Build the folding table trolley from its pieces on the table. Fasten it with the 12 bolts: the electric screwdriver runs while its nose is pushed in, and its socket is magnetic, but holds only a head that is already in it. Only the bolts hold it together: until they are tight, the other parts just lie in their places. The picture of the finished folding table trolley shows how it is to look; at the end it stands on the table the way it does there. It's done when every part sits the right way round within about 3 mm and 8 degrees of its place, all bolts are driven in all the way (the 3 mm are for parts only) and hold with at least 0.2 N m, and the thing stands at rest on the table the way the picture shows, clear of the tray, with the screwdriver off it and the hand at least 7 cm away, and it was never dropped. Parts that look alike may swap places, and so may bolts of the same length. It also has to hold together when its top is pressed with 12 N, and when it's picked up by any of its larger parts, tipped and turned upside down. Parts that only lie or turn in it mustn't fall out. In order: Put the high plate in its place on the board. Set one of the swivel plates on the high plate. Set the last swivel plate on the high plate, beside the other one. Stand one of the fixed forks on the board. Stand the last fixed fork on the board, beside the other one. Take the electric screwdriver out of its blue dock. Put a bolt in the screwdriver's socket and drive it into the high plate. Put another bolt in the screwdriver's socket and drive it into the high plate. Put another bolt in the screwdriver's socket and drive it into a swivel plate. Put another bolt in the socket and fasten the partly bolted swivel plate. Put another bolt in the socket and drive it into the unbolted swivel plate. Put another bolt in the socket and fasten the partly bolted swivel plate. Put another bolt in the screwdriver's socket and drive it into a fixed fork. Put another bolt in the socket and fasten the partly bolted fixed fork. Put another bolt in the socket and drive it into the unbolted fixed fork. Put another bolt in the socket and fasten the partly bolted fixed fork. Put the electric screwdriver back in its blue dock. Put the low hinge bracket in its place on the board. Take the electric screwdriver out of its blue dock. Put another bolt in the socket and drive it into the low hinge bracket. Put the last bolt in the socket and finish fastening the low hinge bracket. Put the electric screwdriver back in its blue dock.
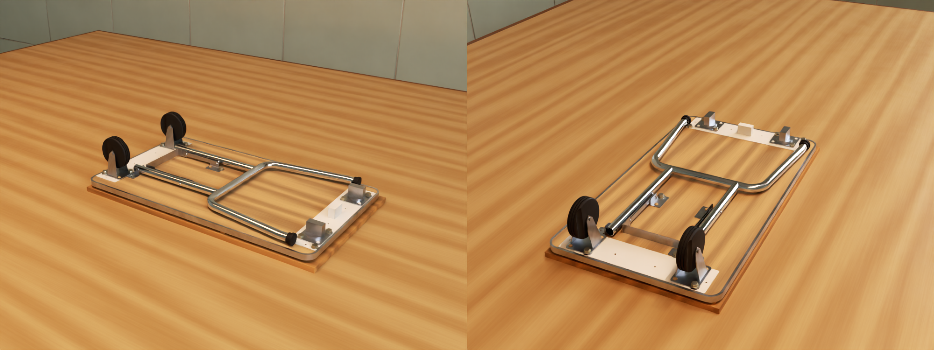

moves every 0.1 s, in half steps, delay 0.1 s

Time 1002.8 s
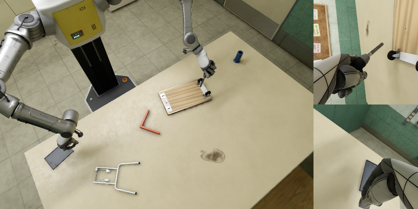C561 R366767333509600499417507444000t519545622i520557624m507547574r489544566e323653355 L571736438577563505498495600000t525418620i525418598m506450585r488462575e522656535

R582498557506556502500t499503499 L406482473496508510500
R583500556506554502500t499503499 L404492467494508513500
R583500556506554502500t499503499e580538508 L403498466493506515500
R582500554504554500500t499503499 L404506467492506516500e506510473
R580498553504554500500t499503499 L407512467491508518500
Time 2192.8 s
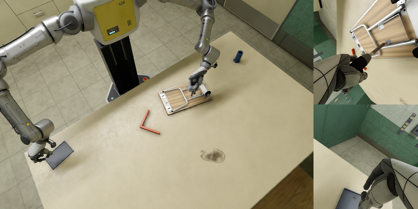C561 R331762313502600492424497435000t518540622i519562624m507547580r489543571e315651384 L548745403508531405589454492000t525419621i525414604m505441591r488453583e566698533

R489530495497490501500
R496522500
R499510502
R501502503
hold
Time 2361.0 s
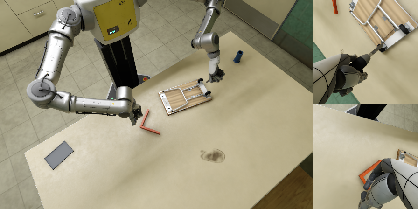C561 R456749359512576436510563577000t518540622i519562623m507547580r489543571e374662356 L585728420582554483551443564000t525419621i525416602m506445588r488458579e573679527

L506420454473548490500
L505424456476544489500
L504430460478536490500
L504440464483530494500
L503448469487524494500
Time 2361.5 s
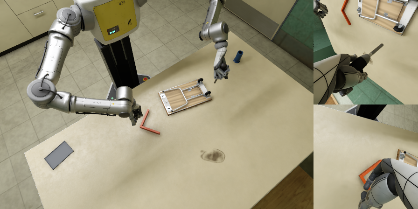C561 R456749359512576436510563577000t518540622i519562623m507547580r489543571e374662356 L586708407572538442569450552000t525419621i525416602m506445588r488458579e575669534

L503454473490516496500
L502460478494508498500
L500470486497504501500
L496484495500502500500
hold
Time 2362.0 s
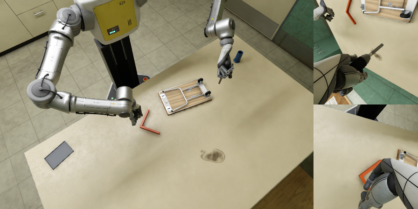C561 R456749359512576436510563577000t518540622i519562623m507547580r489543571e374662356 L587698400566532432573451548000t525419621i525416602m506445588r488458579e576663532

hold
hold
hold
B498504500
B492513500
L500496504 B485524500
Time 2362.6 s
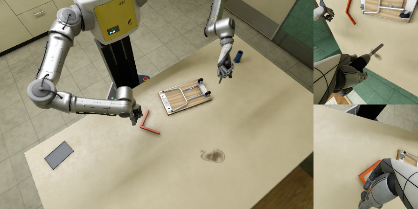C561 R457749360512577437511562578000t518540622i519562623m507547580r489543571e375662359 L588698401566532433573450548000t525419621i525416602m506445588r488458579e577663534

B479534500
B474543500
B471549500
B469552500
B468553501
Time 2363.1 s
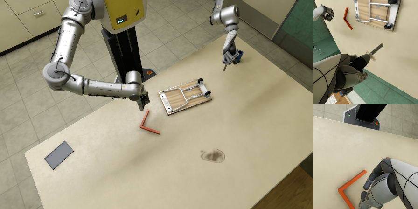C561 R467748383512576436510563577000t518540622i519562623m507547580r489543571e384662378 L599697425566532432573451548000t525419621i525416602m506445588r488458579e586662553

B469550501
B472545500
B477539500
B483530500
B489518500
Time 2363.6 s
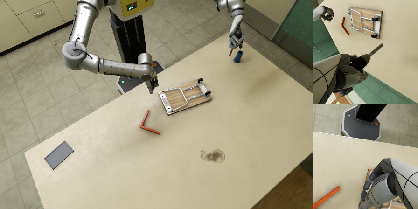C561 R480748410512576436510563577000t518540622i519562624m507547580r489543571e396662405 L611697451566532432573451548000t525419621i525416602m506445588r488458579e598663580

hold
hold
hold
hold
hold
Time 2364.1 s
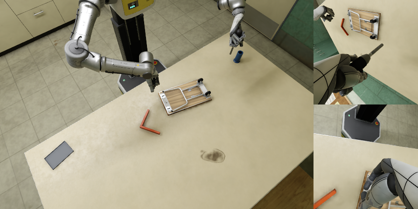C561 R480749411512576437511562577000t518540622i519562624m507547580r489543571e398662410 L612697453566532432573451548000t525419621i525416602m506445588r488458579e601663585

hold
hold
hold
hold
hold
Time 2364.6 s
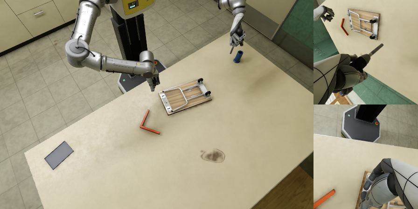C561 R481749412512576436510563577000t518540622i519562624m507547580r489543571e399662410 L612698454566532432573451548000t525419621i525416602m506445588r488458579e600662585

hold
hold
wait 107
L498498503
L506506516500498500500
L518514531500496500500
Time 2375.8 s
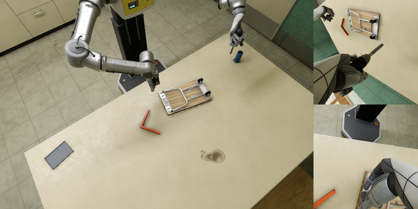C561 R481749412512576436510563577000t518540622i519562624m507547580r489543571e399662410 L612698454566532432573451548000t525419621i525416602m506445588r488458579e600662585

L533518545500490500500
L542522553502484501500
L545524560502480501500
L547522561500478500500
L545522560500476500500
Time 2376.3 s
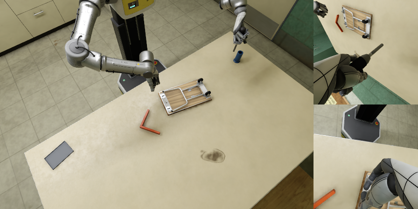C561 R481749412512576436510563577000t518540622i519562624m507547580r489543571e399662410 L622703466573533440567451555000t525419621i525416602m506445588r488458578e599663595

L545520560500472500500
L547522561500470500500
L548526562500470500500
L548530559501468498500
L544534554501470498500
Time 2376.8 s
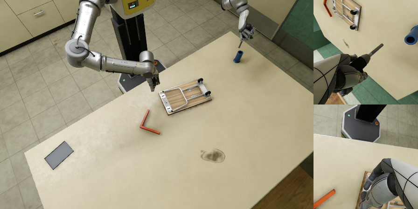C561 R481749412512576436510563577000t518540622i519562624m507547580r489543571e399662410 L637711483586533461551451571000t525419621i525416602m506445588r488458578e595667605

L532540542500474500500
L523544531500476500500
L511544519500482500500
L502540511500490500500
L498534503
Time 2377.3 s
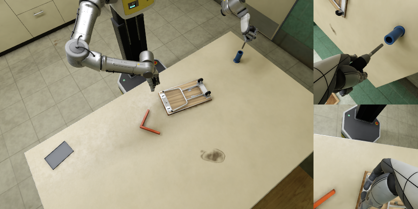C561 R481749412512576436510563577000t518540622i519562624m507547580r489543571e399662410 L646722494593533481533451580000t525419621i525416602m506445588r488458578e592677607

L496526500
L496514500
hold
hold
hold
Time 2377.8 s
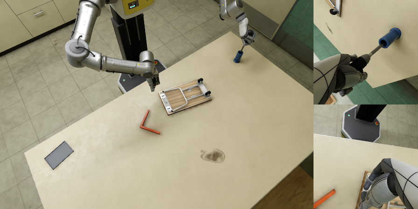C561 R481749412512576436510563577000t518540622i519562624m507547580r489543571e399662410 L647729494593532483532450581000t525419621i525416602m506445588r488458578e591683606

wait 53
L496498500
L496502500
L498504499
L497506501
L496506500
L494506501
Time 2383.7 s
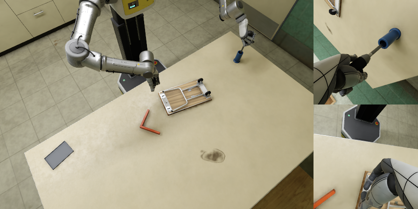C561 R481749412512576436510563577000t518540622i519562624m507547580r489543571e399662410 L647730494593532483532450581000t525419621i525416602m506445588r488458578e591684606

L496506502
L497508501
L497508501
L497508501
L496508500
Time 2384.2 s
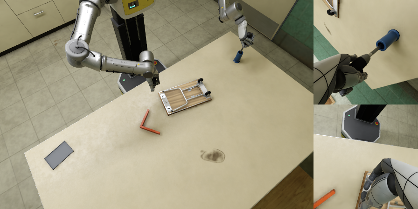C561 R481749412512576436510563577000t518540622i519562624m507547580r489543571e399662410 L646734494593532483532450581000t525419621i525416602m506445588r488458578e590686606

L496508500
L494506501
L496506502
L497508501
L497508501
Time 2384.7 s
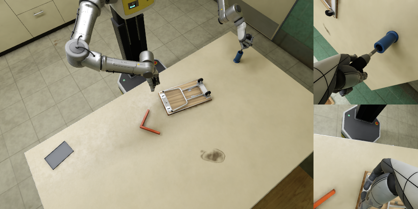C561 R481749412512576436510563577000t518540622i519562624m507547580r489543571e399662410 L646737494593532483532450581000t525419621i525416602m506445588r488458578e590689605

L497508501
L496508500
L496508500
L496508502
L496508502
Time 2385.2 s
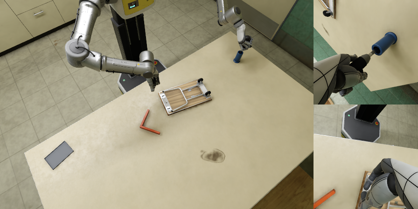C561 R481749412512576436510563577000t518540622i519562624m507547580r489543571e399662410 L646740494593532483532450581000t525419621i525416602m506445588r488458578e589691605

L496506502
L497506501
L497508501
L497508501
L497506501
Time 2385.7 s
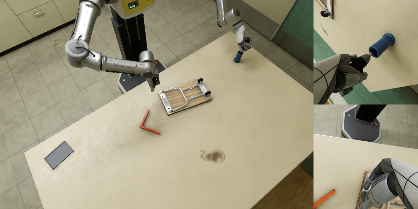C561 R481749412512576436510563577000t518540622i519562624m507547580r489543571e399662410 L646743494593532483532450581000t525419621i525416602m506445588r488458578e588694604

L499506502
L498508503
L496508502
L496508500
L497508501
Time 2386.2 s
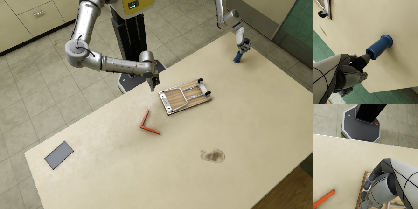C561 R481749412512576436510563577000t518540622i519562624m507547580r489543571e399662410 L646746494593532483532450581000t525419621i525416602m506445588r488458578e587696604

L497508501
L497508501
L497508501
L497506501
L497506501
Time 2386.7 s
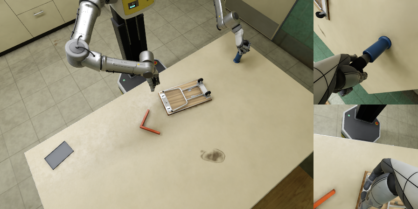C561 R481749412512576436510563577000t518540622i519562624m507547580r489544571e399662410 L646749494593532483532450581000t525419621i525416602m506445588r488458578e586698603

L497508501
hold
hold
L497496501
hold
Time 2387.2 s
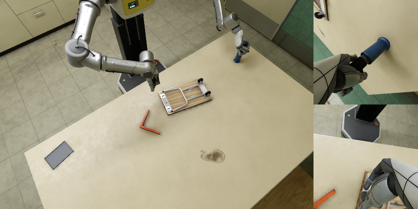C561 R481749412512576436510563577000t518540622i519562624m507547580r489543571e399662410 L646751494593533483532451581000t525419621i525416602m506445588r488458578e585700603

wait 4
Lm500501497
Lt502492494i500503502m500501498
Lt495522511i499488512m500495509r500498505
Lt487568516i499464516m500464530r499481530
Lt483602502i500452510m501433529r498437542
